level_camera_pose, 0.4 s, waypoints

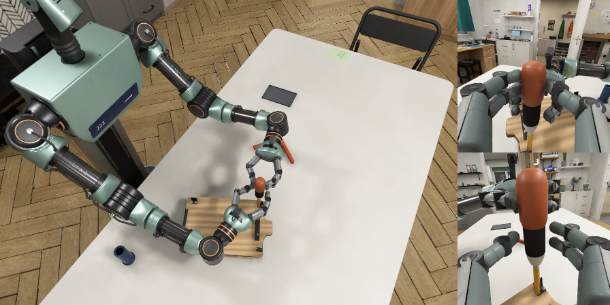R 50 879 433, 62 -1 79, 79 1 -62, 39, tips 0 -28 145, 12 29 146, -12 29 146. L 56 831 444, -32 1 -95, -95 -1 32, 27, tips 0 21 145, 12 -22 146, -12 -23 146. Base. Camera 1088, -4 83 56, 100 5 0
R512720358562499579579501438039t500500500i500500500m500500500 L514708361468501405405499532027t500500500i500500500m500500500 B500500500

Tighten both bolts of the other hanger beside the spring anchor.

R512719358562499579579501438043t500497500i500501500m500501500 L514706361468501405405499532012t500468483i500526490m500526489
